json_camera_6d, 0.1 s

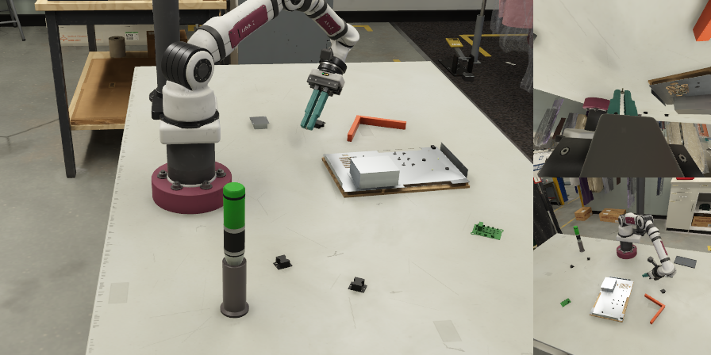R 100 -130 1696, -39 90 -20, 87 28 -41, 6. Camera 1496, 2 -88 -47
{"arm": {"position": [0.100, -0.130, 1.696], "rotation": [0.310, 0.333, 0.890, 0.867, 0.284, -0.409], "gripper": 0.006}}

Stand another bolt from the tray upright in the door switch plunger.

{"arm": {"position": [0.121, -0.117, 1.677], "rotation": [0.406, 0.388, 0.827, 0.780, 0.325, -0.535], "gripper": 0.004}}
